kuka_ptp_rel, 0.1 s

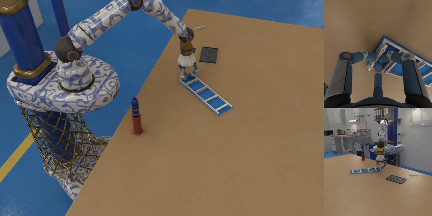R joints -50 58 -11 80 10 40 73, 479 367 15, 7 -1 -100, 80 -60 6, 5, tips 0 -12 132, 8 5 131, -8 5 130. Torso joints 534. Base. Camera 785 -878 1056, -24 67 -71, 94 33 -1

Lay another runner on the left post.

PTP_REL {A1 0.01, A2 0.06, A3 0.01, A4 0.04, A5 0.01, A6 -0.11, A7 -0.01}
GRIP(0.0)
